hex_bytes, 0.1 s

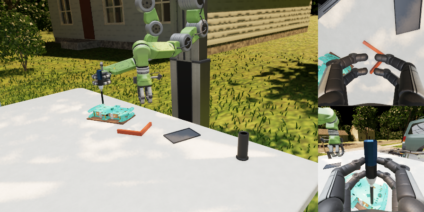R -358 353 1493, 7 -2 -100, -100 -1 -7, 21, tips 19 -18 145, 18 19 145, -18 19 145, -18 -18 144. L -88 411 1226, 0 100 0, 22 0 -98, 12, tips 18 15 131, 18 -14 130, -18 -15 130, -18 14 130. Base. Camera 550, -2 33 94, 100 5 0

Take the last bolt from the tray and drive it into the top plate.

7F6800801800800800F42800800800800800800800800800800800800800800800800800800E6D800800800800800800800800800800800800800800800
